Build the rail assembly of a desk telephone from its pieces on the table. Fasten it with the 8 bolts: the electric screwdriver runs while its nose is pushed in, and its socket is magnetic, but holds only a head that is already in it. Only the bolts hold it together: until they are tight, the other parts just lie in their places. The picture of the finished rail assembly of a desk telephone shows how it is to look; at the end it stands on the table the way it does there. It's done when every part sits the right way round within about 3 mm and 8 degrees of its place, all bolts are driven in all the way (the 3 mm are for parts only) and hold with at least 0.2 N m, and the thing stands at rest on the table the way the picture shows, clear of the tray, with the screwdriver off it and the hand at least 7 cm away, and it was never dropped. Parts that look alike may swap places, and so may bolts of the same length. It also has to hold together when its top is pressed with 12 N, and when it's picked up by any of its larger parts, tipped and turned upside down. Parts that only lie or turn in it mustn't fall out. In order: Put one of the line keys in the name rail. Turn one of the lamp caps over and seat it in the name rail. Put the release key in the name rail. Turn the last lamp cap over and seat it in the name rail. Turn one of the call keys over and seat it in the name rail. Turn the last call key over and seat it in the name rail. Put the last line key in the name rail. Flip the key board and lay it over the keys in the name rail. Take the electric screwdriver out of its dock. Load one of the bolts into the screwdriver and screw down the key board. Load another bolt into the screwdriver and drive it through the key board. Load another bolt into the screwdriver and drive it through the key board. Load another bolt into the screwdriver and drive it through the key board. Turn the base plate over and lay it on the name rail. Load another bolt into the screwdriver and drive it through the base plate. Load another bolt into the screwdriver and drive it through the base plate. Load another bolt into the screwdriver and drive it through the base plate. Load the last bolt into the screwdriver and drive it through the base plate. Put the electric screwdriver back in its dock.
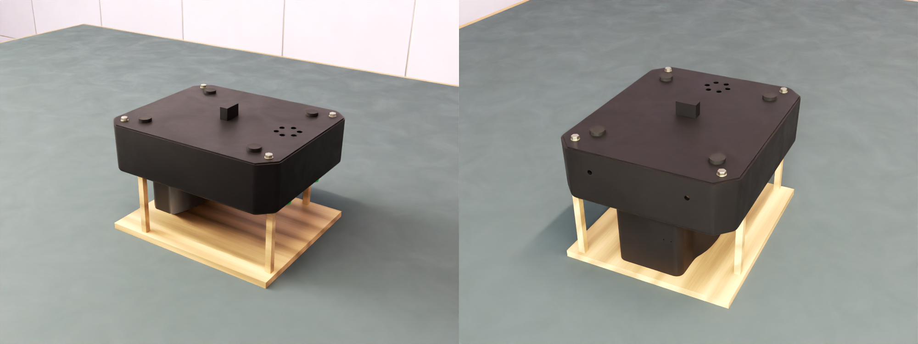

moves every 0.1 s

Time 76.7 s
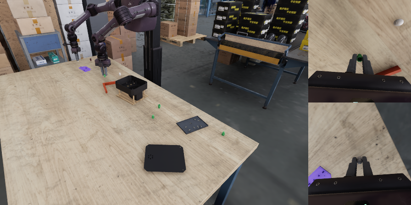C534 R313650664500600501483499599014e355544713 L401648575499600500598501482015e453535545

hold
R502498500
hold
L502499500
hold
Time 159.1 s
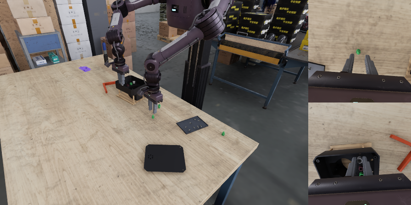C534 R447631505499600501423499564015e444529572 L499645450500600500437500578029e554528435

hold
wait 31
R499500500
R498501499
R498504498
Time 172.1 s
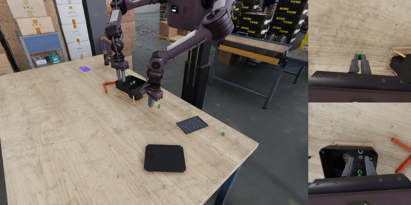C534 R448625506505600492415508552028e442526578 L494639460485597520429476566007e562527432

R507490506484473493500 L481472543527484514500
R508494506480471493500 L480471545530484514500
R508496506478470494500e501496535 L480472546532485513500
R507497507477470496500 L480474545533486511500
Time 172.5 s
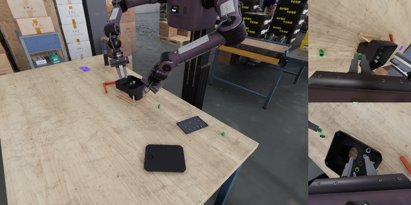C534 R451622509523592469403526504028e441524595 L485627480459574553426439527007e576533431

R507496507475470498500 L480476544534488510500
R508497507473472500500 L480480543534490509500
R507496508472474502500 L481483543534491508500
R507496508472476504500 L483486540533493507500
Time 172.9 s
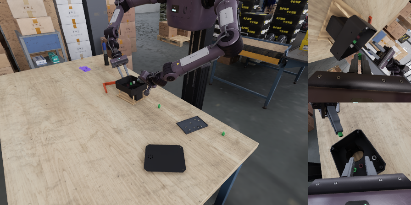C534 R454621512541575447412516455028e444524608 L476618498443534574433428481007e579546437

R507495508471478505500 L485488536530495506500
R506495508470480506500 L488491531526497505500
R507495508468481508500 L491493524520498504500
R507494508466483509500 L494496515511498502500
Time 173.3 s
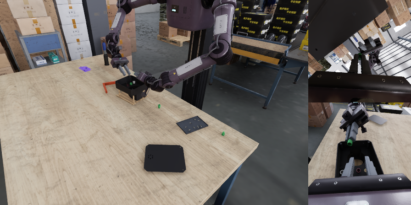C534 R456619515553550432431479431028e446527613 L471614510438503578439435454007e576560448

R507494508466485510500 L497498508505499501500
R507494509465488511500
R507493509465490511500
R506493508466493511500 L501500499
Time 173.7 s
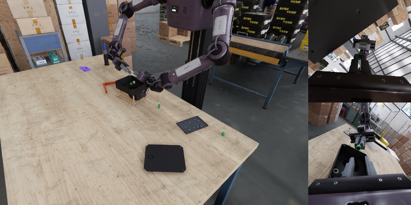C534 R459616520561520423450434444028e449534614 L470614511438500578440436452007e576562451

R506493506469495510500
R509495503476497508500
R510497498483499506500
R510498494491500503500
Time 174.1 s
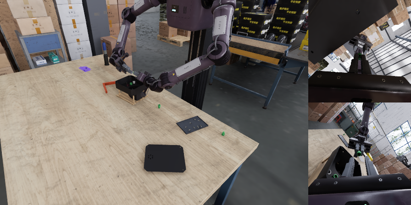C534 R462614520563501422461414467028e453543613 L470614511438501578440436452007e575562451

R510498492497500501500
R507498493499500500500 L501499500
R505499495
hold
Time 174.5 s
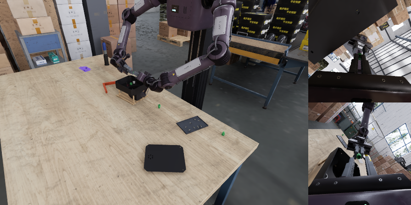C534 R464614518563499422461413469028e454544612 L470614511438501578440436452007e575562451

hold
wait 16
R502500498
R503501496
R504501493
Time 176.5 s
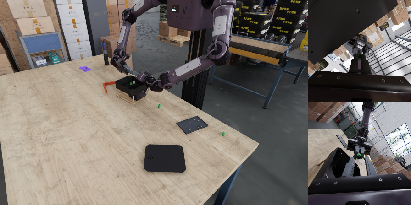C534 R465614517563499422461414469028e454545611 L470614512438501578440436452007e575562451

R506502491
R506501491
R507501490
R508500491
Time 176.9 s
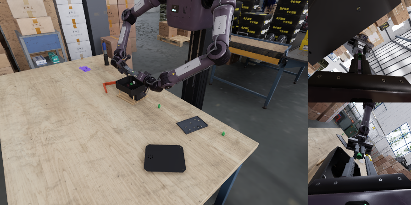C534 R466615514563501422461414468028e454545609 L470614512438501578440436453007e575562451

R508500493
R505499495499500499472
hold
R504499498
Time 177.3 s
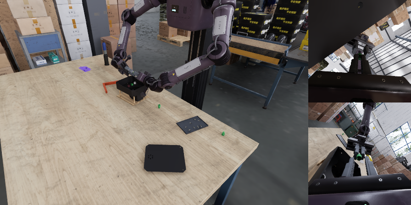C534 R467615512563501422461414467028e453545609 L470614511438501578440436452007e575562451

hold
hold
hold
hold
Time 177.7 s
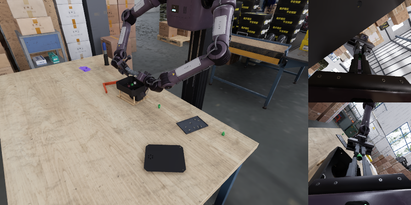C534 R467615512563501422461414468013e453546609 L470614511438500578440436452007e575562451

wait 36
L502500500500500500520
hold
hold
hold
hold
